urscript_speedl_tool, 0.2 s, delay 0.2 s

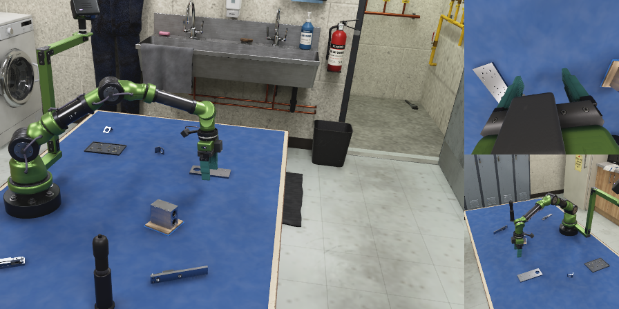R -31 741 1438, 9 99 -4, -25 -2 -97, 80. Camera 832, 3 42 91, 100 -6 0

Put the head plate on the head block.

speedl(in_tool([-0.056, -0.228, 0.025, 0.06, 0.10, -0.18]), a=5)
rq_move(37)
